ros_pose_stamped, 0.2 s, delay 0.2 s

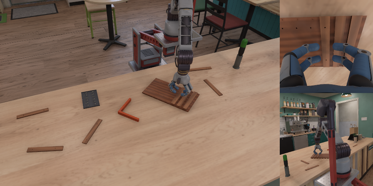R 898 -279 38, 0 0 -100, 81 58 0, 30, tips 18 -23 130, 18 23 130, -18 23 130, -18 -23 131. Base. Camera 1754 -883 928, -70 28 -66, 38 93 0
pose: {position: {x: 0.8982, y: -0.2793, z: 0.0383}, orientation: {x: 0.458, y: 0.889, z: 0.001, w: 0.000}}
gripper: {position: 0.0300}
thumb: {thumb_x: 0.0184, thumb_y: -0.0234, thumb_z: 0.1302}
index: {index_x: 0.0184, index_y: 0.0226, index_z: 0.1301}
middle: {middle_x: -0.0184, middle_y: 0.0229, middle_z: 0.1304}
ring: {ring_x: -0.0184, ring_y: -0.0229, ring_z: 0.1305}
base: {forward: 0.0000, left: 0.0000, turn_left: 0.000}

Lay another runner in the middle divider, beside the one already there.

pose: {position: {x: 0.8960, y: -0.2351, z: 0.0650}, orientation: {x: 0.388, y: 0.921, z: -0.010, w: -0.023}}
gripper: {position: 0.0541}
thumb: {thumb_x: 0.0184, thumb_y: -0.0346, thumb_z: 0.1344}
index: {index_x: 0.0184, index_y: 0.0355, index_z: 0.1351}
middle: {middle_x: -0.0184, middle_y: 0.0358, middle_z: 0.1354}
ring: {ring_x: -0.0184, ring_y: -0.0356, ring_z: 0.1356}
base: {forward: -0.0001, left: -0.0002, turn_left: 0.000}
